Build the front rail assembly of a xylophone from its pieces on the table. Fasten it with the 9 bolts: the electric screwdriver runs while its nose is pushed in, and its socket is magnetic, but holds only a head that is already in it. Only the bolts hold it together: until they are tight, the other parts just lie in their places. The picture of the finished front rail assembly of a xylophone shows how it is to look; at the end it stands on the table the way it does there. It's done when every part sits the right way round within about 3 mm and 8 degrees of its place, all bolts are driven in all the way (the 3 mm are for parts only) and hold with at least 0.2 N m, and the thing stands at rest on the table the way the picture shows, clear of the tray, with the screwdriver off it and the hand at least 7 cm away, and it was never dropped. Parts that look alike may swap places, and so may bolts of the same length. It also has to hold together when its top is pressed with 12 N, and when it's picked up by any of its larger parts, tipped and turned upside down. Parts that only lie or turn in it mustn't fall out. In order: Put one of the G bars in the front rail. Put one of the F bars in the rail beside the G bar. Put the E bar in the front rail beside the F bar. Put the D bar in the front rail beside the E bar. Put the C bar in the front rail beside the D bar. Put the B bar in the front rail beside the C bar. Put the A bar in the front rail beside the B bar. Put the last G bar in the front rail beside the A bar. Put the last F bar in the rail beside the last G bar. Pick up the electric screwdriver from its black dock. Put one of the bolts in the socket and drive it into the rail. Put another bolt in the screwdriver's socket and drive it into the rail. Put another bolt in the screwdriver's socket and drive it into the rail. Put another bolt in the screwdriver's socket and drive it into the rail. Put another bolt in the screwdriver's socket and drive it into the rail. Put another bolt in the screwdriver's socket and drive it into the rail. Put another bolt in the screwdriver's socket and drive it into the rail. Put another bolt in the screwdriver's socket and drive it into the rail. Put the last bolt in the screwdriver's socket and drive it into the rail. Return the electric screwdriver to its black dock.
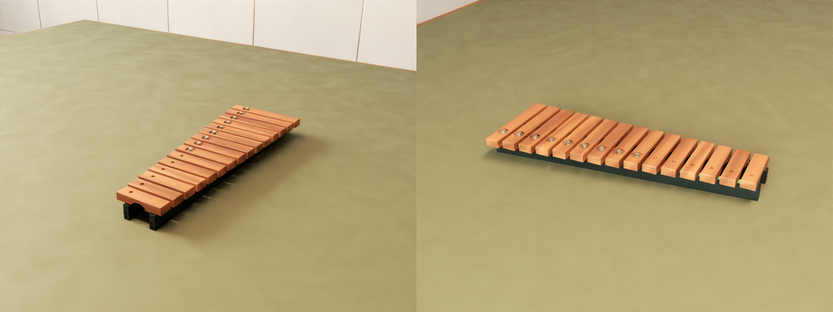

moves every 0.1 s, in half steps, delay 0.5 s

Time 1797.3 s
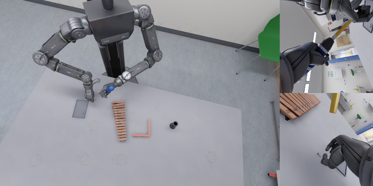C567 R422775350500600500506500400004t515528590i515552592m505537562r492534555l482533550e354701395 L455727336479520404592538488000t514452601i518440604m504466603r490451602l477452590e541726425

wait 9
R501500504
R501512504
R503524503500498500500
R505536503 Ll500501500
R507538502
R505534503
R503524503
R501514504
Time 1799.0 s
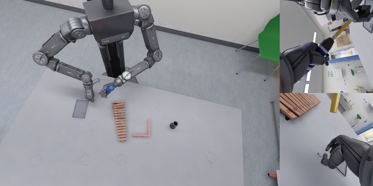C567 R422775351500600500506500400004t515528590i515552592m505537562r492534555l482533550e354702395 L455727336479520404592538488000t514452601i518440604m504466603r490451602l478452591e541726425

Ll500500499
hold
hold
Rt500501500i500499500
